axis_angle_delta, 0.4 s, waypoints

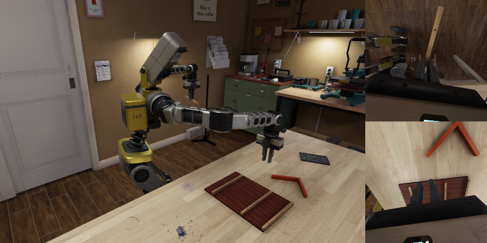R 453 -475 127, 1 0 -100, 36 -93 0, 17. L 386 222 257, 0 -1 -100, 100 0 0, 7. Base. Camera -292 -1175 679, 37 85 -36, 92 -40 0

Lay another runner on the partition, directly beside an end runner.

right position: -5.7 -7.2 0.4; rotation: 0.03 0.17 -0.98 3.4
left position: 0.0 0.0 0.0; rotation: 0.10 -0.24 0.96 0.1; gripper: 0.0
base: 0.0 0.0 0.0
